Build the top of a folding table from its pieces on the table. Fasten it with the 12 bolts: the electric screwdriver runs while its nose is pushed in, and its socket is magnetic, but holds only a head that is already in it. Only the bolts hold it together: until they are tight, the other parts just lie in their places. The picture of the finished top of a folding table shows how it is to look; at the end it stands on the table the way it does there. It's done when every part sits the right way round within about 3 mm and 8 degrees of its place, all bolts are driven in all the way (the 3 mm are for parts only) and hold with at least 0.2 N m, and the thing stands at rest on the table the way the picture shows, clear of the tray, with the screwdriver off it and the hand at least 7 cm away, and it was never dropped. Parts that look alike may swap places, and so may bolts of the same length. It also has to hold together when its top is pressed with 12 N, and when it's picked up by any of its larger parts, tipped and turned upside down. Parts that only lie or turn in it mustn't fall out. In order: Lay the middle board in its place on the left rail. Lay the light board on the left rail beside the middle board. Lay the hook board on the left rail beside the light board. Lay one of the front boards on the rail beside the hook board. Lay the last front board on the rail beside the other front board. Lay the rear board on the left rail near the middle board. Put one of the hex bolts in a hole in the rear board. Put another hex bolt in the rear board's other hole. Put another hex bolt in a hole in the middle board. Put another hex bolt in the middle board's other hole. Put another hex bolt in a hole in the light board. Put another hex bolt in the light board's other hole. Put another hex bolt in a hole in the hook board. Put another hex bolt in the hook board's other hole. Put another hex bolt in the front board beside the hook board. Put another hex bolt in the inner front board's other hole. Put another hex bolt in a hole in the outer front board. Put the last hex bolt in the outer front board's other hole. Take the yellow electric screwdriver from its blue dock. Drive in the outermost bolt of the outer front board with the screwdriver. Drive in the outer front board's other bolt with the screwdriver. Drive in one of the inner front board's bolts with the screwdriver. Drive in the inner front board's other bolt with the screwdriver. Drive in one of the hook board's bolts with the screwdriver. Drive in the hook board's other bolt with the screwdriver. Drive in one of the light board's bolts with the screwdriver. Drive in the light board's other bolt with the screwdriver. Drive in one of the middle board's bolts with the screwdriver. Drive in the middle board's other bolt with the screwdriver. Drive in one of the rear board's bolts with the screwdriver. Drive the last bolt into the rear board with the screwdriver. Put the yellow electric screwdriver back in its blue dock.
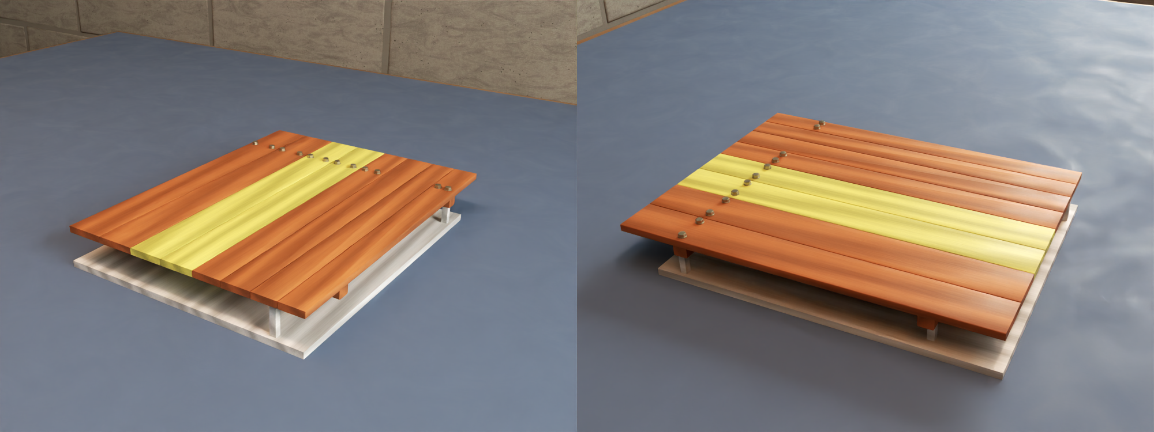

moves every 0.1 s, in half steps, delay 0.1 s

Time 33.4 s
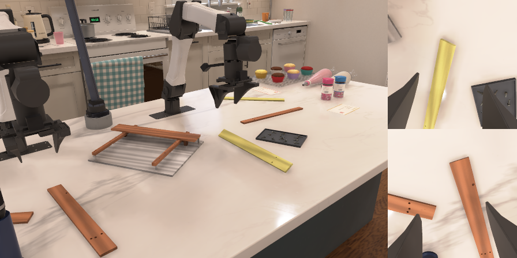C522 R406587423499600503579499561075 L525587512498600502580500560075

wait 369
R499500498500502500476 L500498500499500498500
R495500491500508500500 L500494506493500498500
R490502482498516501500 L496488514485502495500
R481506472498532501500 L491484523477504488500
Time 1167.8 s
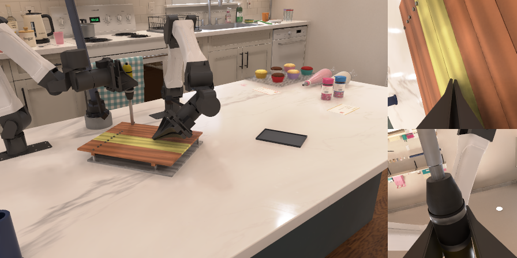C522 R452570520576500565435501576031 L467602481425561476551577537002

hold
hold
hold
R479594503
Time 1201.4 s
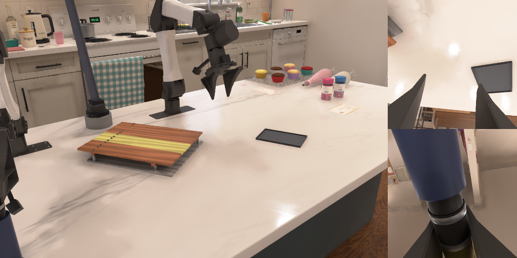C522 R418579357544502410590506544031 L521585521516594469584504554060

R500492500499500498529
hold
R503494503
hold
R497494500
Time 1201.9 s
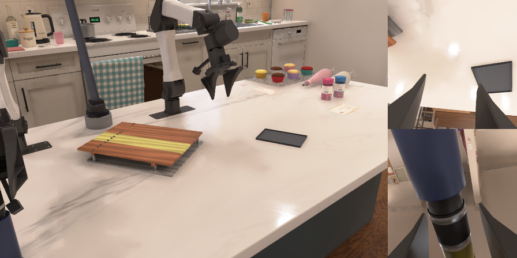C522 R418579357544502410590506544060 L521585521516594469584504554060

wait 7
R498492501
R495488507
R495486515497500497500
R490488525
R483494533
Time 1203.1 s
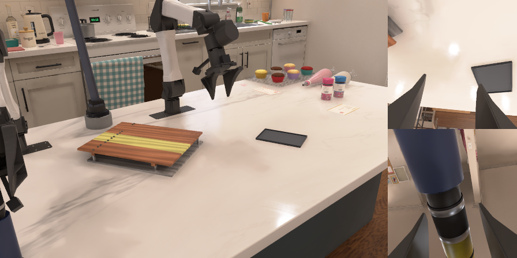C522 R417578358543501410590505543060 L521585521516594469584504554060

R484492543498498501500
R485486547
R486468541500498503500
R496450538503496503500
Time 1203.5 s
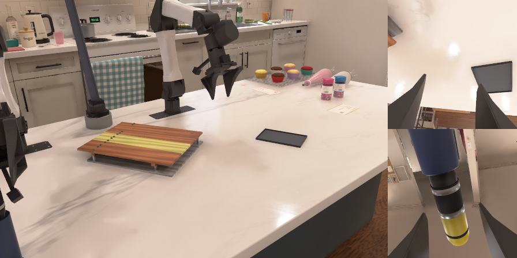C522 R414576367544502410589506544060 L521585521516594469584504554060

R503424534502494506500
R506408537505494509500
R504410541506492510500
R501430550513492512500
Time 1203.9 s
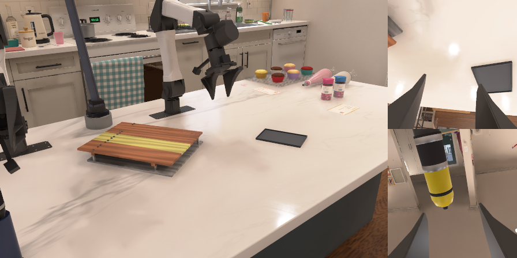C522 R414561374547507412587509548060 L521585521516594469584504554060

R499474554521492519500
R500514558530490522500
R495552568538490528500
R487570574543488532500
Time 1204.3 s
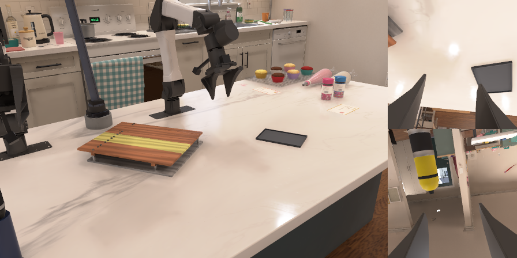C522 R414561384549527417584511554060 L521585521516594469584504554060

R481568582544488533500
R477560586543488532500
R475548590542488530500
R467544594542488530500
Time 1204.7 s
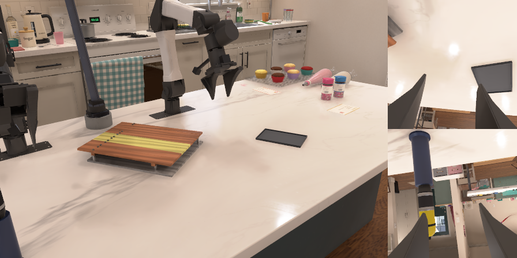C522 R410575400545561435577511563060 L521585521516594469584504554060

R462534596542486530500
R457528597540486529500
R459518591535488525500
R463512577530490522500
